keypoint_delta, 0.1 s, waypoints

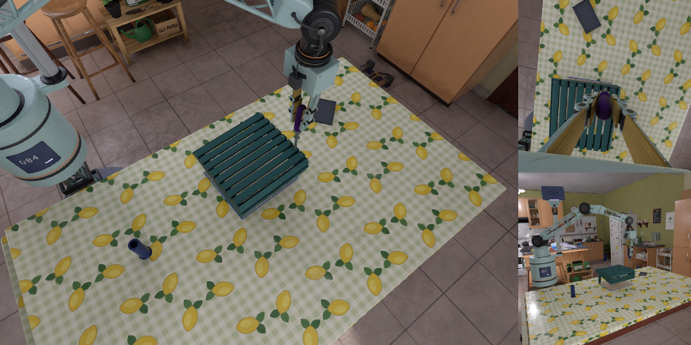R 133 713 605, 0 100 0, 63 0 -78, 30. Base. Camera 1050, 0 87 50, 100 0 0

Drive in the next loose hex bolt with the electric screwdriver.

R499492501518500476480500523 B500500500
